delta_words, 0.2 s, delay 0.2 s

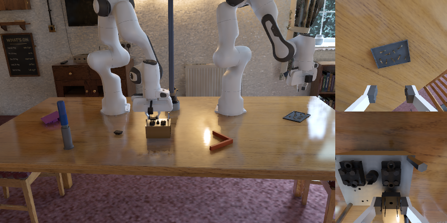R -92 499 1321, 0 100 0, -100 0 5, 28. L 706 419 1466, 0 100 0, 87 0 50, 46. Camera 585, -1 34 94, 100 4 0

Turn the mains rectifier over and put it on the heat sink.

R down 7 away 1 tipaway 0 close 28
